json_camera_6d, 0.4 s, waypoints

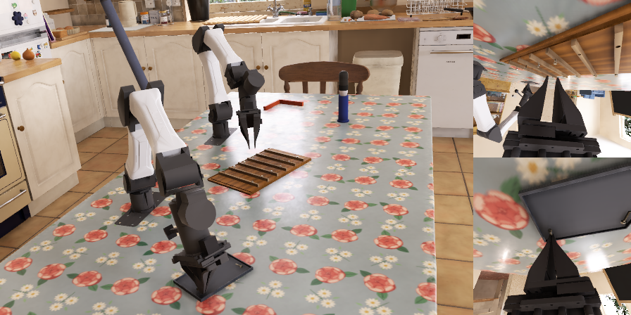R -72 267 977, 31 95 11, 74 -31 60, 2. L 51 -40 1578, 8 92 -39, 100 -9 0, 15. Camera 1389, -7 -92 -38
{"right": {"position": [-0.072, 0.267, 0.977], "rotation": [-0.603, 0.108, 0.790, 0.736, -0.308, 0.604], "gripper": 0.002}, "left": {"position": [0.051, -0.040, 1.578], "rotation": [0.035, 0.387, 0.921, 0.996, -0.091, 0.000], "gripper": 0.015}}

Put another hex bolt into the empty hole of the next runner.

{"right": {"position": [-0.072, 0.264, 0.977], "rotation": [-0.605, 0.100, 0.790, 0.736, -0.309, 0.603], "gripper": 0.000}, "left": {"position": [0.056, -0.040, 1.568], "rotation": [0.064, 0.391, 0.918, 0.991, -0.130, -0.014], "gripper": 0.012}}
